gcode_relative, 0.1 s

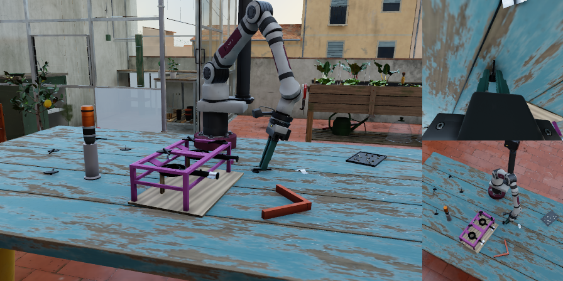R 261 224 19, 11 -29 -95, 93 36 0, 12. Camera 1343 339 364, -94 -25 -24, -26 97 1

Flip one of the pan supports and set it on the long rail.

G4 P0
